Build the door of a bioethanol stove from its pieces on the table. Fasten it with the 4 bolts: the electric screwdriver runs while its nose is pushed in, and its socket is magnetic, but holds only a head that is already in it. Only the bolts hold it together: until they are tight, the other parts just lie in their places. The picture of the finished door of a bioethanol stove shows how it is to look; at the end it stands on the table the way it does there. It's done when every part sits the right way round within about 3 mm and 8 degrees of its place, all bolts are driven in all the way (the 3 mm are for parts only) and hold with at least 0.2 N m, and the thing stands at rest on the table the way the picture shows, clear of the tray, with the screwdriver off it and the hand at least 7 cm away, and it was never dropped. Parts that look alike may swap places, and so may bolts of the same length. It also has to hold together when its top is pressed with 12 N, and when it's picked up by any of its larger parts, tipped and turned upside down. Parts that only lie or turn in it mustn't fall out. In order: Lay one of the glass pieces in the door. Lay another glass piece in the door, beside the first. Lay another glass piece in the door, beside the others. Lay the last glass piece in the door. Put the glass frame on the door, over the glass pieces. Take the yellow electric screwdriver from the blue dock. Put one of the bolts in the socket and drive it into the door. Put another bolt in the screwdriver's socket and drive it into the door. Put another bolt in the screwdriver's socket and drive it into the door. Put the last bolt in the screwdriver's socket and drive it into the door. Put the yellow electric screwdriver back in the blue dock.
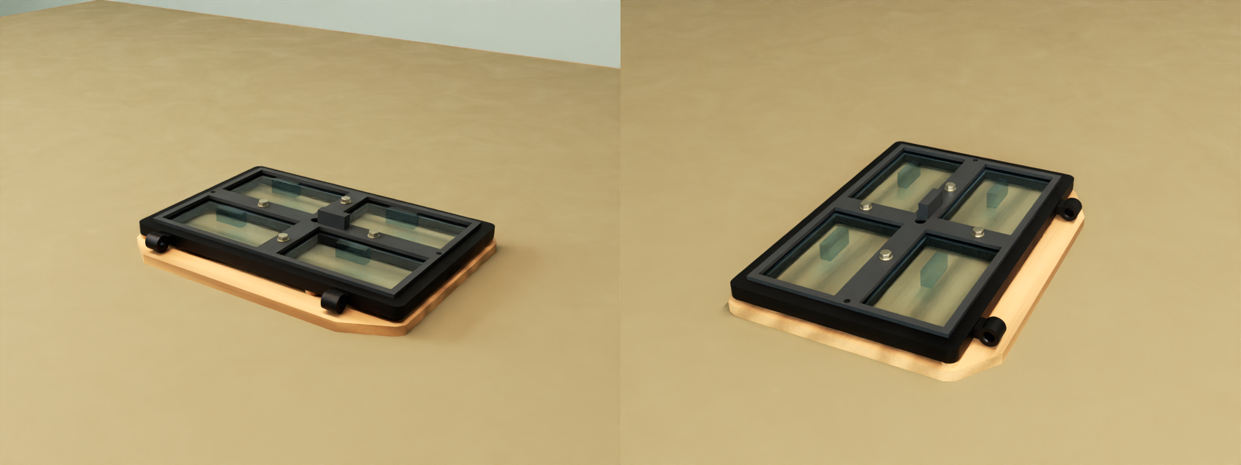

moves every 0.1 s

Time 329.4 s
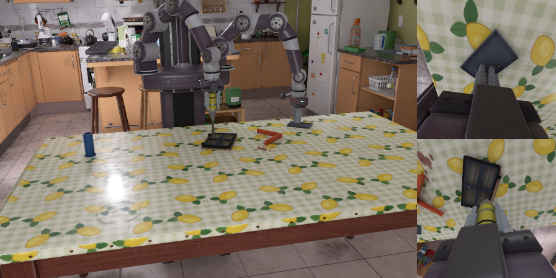C519 R502612668500600500402500482037e466502698 L607646723500600500515500401009e580525732

hold
hold
hold
hold
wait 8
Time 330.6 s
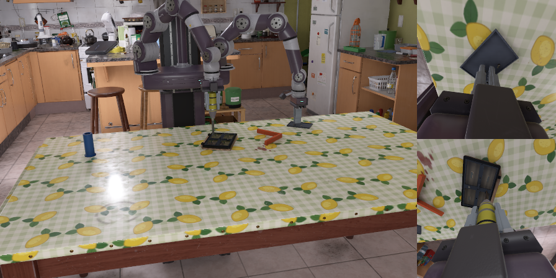C519 R502612668500600500402500482037e466502698 L607646723500600500515500401009e580525732

hold
hold
hold
hold
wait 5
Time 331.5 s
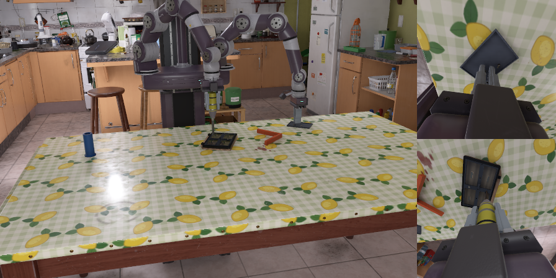C519 R502612668500600500402500482037e466502698 L607646723500600500515500401009e580525732

hold
hold
hold
hold
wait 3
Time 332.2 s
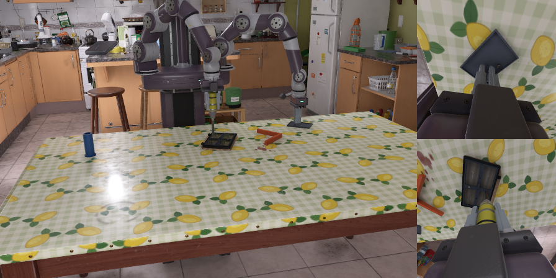C519 R502612668500600500402500482037e466502698 L607646723500600500515500401009e580525732

hold
hold
hold
hold
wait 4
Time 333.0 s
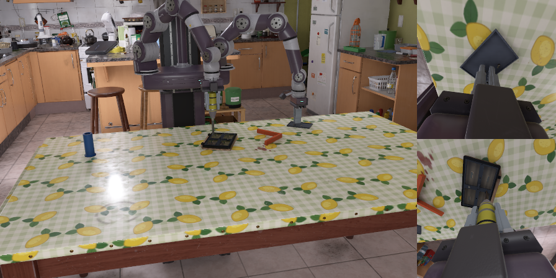C519 R502612668500600500402500482037e466502698 L607646723500600500515500401009e580525732

hold
hold
hold
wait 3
L499500501
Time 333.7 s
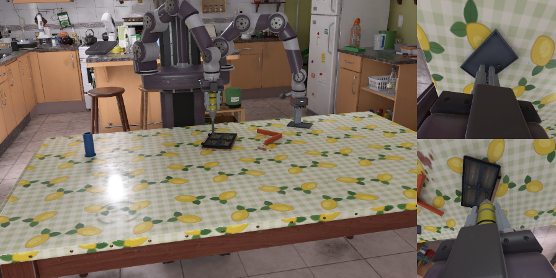C519 R502612668500600500402500482037e466502698 L607646723500600500515500401009e580525732

R498500501 L498503501
R498502501 L498507501
R498502500 L498507501
R498501500 L499505501
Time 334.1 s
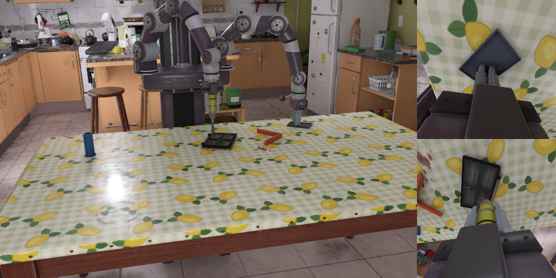C519 R501613668500600500402500481037e467503698 L607649723500600500515500401009e581527732

R498501501
R499501501
R499500501
R499500501
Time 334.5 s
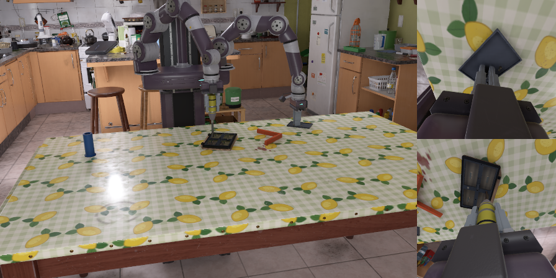C519 R501614668500600500402500482037e467503697 L607650723500600500515500401009e581528732

L499499500500500500491
hold
hold
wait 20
R499500501
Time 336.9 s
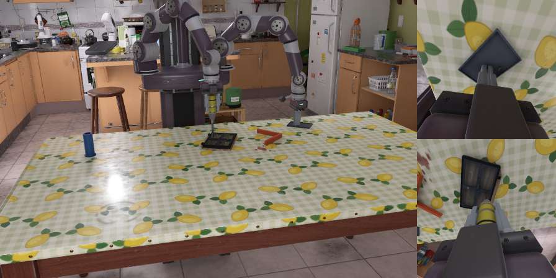C519 R501615668500600500402500482037e467503697 L607650723500600500515500401002e581528732

R499501501
R499502501
R499503501
hold
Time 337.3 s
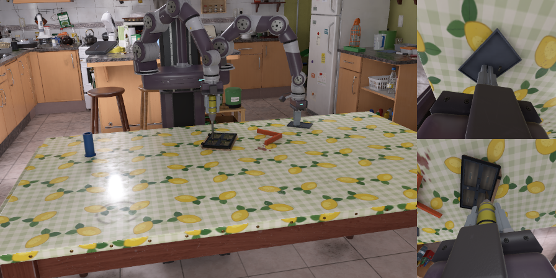C519 R501615668500600500402500482037e468504697 L607650723500600500515500401002e581528732

hold
hold
R498502501
hold
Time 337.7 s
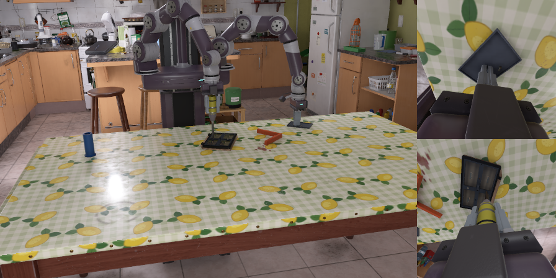C519 R501615668500600500402500481037e468504697 L607650723500600500515500401002e581528732

hold
R498502501
hold
hold
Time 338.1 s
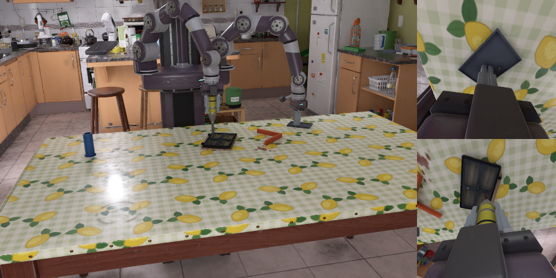C519 R501616668500600500402500481037e468504697 L607650723500600500515500401002e581528732

R498502501
hold
hold
R499502501
